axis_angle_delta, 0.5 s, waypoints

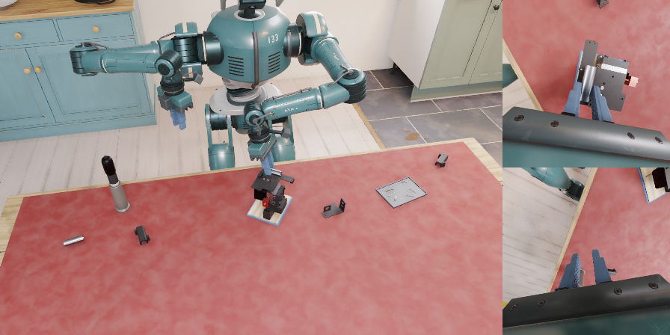R 284 -272 273, -1 1 -100, 80 60 0, 22. L 390 -1 128, 15 21 -97, 82 -57 0, 18. Base. Camera 1342 -214 1029, -73 12 -68, 17 99 -1

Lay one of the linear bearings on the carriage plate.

right position: 0.0 0.0 0.0
left position: 0.1 0.0 -0.7; gripper: 0.0
base: 0.0 0.0 0.0
